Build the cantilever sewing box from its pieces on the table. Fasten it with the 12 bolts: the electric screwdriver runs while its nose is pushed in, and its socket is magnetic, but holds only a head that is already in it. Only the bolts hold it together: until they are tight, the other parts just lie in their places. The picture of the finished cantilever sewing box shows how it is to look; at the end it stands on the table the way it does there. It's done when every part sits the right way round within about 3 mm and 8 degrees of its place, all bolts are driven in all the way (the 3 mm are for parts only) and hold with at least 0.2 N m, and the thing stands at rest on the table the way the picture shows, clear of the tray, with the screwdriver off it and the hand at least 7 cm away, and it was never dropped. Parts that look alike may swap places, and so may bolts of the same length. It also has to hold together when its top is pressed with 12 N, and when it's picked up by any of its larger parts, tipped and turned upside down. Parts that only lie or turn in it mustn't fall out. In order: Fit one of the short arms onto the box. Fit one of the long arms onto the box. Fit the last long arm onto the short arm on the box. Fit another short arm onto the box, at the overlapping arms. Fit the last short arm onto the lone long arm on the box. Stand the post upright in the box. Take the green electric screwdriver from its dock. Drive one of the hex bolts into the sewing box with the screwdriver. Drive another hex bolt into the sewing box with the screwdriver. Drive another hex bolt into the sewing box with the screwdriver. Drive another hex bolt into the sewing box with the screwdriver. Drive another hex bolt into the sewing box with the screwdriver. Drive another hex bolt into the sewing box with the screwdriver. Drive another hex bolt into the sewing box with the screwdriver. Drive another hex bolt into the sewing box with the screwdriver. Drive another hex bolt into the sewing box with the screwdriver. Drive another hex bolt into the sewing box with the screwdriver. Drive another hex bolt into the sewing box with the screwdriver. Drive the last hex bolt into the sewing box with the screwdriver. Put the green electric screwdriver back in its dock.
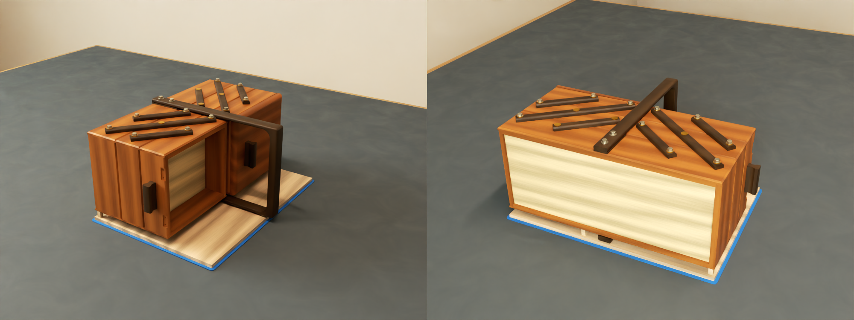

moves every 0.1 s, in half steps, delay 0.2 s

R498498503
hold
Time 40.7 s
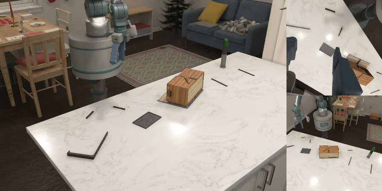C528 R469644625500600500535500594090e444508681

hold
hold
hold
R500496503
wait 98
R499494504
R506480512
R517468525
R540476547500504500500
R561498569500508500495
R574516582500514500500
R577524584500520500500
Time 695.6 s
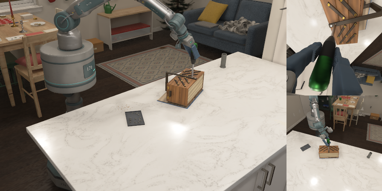C528 R573658677545586526451499587036e464558685

hold
R497508498
hold
hold
R497506500
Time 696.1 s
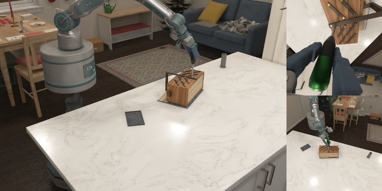C528 R573659677545586526451499587036e464559684

hold
hold
hold
R497508500
hold
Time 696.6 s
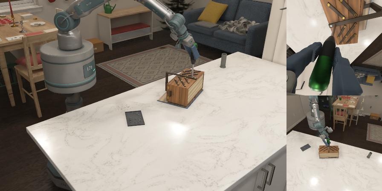C528 R573659677545586526451499587036e464559685

hold
hold
hold
hold
hold
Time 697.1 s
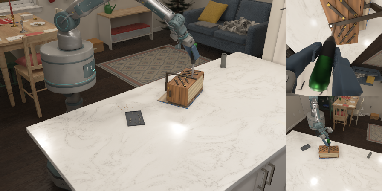C528 R573659677545586526451499587036e464559685

R497506498
hold
hold
hold
hold
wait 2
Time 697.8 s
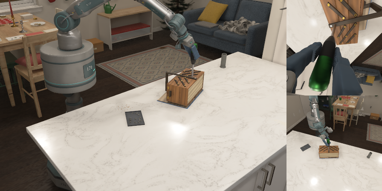C528 R573659677545586526451499587036e464559684

hold
hold
hold
hold
hold
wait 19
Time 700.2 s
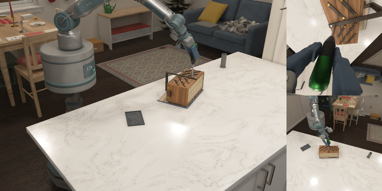C528 R573659677545586526451499587036e464559684

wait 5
R497504500
R496498499
R496492499
R496488499
R494478498
R490460493
